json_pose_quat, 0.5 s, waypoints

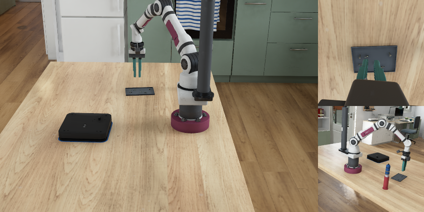R 252 -401 87, 0 0 -100, -100 1 0, 13. Camera 144 1802 893, 0 -91 -41, -100 0 1
{"arm": {"position": [0.252, -0.401, 0.087], "rotation": [0.001, -0.703, 0.711, 0.001], "gripper": 0.013}}

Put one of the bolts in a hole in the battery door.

{"arm": {"position": [0.263, -0.382, 0.068], "rotation": [-0.014, -0.443, 0.896, 0.004]}}
